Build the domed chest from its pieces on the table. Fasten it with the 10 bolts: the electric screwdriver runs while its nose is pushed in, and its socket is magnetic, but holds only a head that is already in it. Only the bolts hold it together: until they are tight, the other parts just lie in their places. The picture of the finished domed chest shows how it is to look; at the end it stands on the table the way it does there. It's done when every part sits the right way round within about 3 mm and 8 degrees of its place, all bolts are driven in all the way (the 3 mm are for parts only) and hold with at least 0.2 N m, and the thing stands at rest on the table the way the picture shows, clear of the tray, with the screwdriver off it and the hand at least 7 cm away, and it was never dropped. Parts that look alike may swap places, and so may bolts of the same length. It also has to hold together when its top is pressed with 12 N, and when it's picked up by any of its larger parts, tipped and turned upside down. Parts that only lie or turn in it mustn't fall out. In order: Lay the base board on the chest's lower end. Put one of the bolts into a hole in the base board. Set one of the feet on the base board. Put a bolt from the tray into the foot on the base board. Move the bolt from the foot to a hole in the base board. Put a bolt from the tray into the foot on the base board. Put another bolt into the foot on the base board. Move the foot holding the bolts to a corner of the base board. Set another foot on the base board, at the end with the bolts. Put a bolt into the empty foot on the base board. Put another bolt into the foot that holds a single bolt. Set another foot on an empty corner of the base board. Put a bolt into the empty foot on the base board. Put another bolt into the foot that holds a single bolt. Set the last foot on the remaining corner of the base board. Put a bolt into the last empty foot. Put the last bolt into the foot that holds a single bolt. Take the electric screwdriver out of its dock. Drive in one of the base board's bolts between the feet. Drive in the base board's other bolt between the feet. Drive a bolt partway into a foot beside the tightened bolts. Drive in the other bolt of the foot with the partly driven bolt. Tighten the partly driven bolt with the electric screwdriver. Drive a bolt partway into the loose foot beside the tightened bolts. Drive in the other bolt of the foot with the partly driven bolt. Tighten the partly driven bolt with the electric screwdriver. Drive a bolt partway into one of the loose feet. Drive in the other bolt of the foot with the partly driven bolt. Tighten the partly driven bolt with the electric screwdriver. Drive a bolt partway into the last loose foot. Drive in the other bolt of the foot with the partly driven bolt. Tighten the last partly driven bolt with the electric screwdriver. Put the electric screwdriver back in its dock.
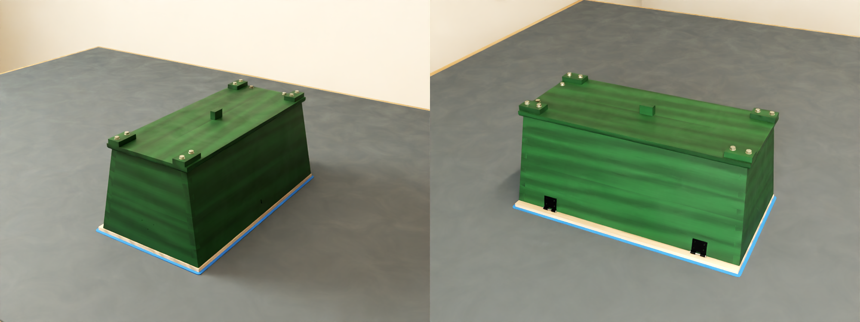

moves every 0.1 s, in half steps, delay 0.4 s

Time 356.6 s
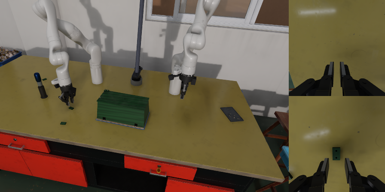C535 R382689491499600500542500591030e356551537 L561647463498600500522500598011e589530528

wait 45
R500506500
R501518498
R501528498
R501530498
R500528500
R500524500
R500514500
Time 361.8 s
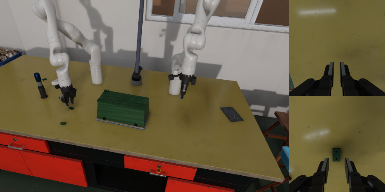C535 R383692490499600501542500591030e356552535 L561647463498600500522500598011e589530528

R498508499
R500506500
hold
hold
R500500500500500500470
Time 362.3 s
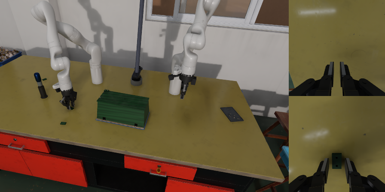C535 R382697490499600501542500591030e355555531 L561647463498600500522500598011e589530528

hold
hold
hold
hold
R500500500
hold
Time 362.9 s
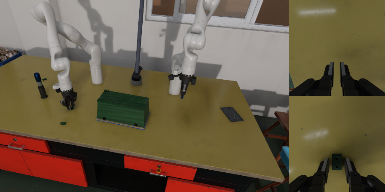C535 R382697490499600500542500591020e356555531 L561647463498600500522500598011e589530528

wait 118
R500498500 L498498499
R503482499501502498500 L483494500503492510500
R505460498500506496500e489488530 L461486500505482521533
R517444489502522488500e472494539 L439478498511468534500
R532440484509542478500 L420472497517460545500
R548438480513556471500 L413470497523456552500
R558440477517564466500 L409470497525454552500
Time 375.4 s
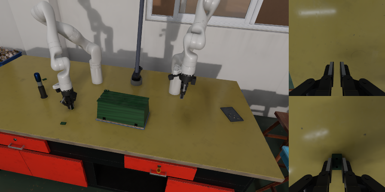C535 R383696490500600501542499591017e355555532 L559646463496600501520500598011e590530528

R565438476520568465500 L406472498531456553500
R568438474523570462500 L404474500538458553500
R569438475525570462500e477514509 L404478500541460554500e564546443
R569440477528568461500 L403478501544462553500
R574440481530566460500 L406482500548466553500
